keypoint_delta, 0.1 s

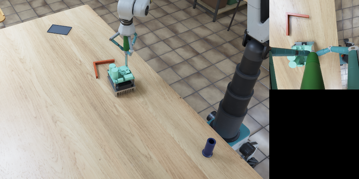R -28 968 1202, 0 100 3, 99 0 -17, 21, tips 0 -19 165, 13 6 165, -16 7 166. Base. Camera 1141, 1 72 69, 100 -1 0

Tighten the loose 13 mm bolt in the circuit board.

R502498501513501498485501503t500517491i484487485m518486487 B500500500
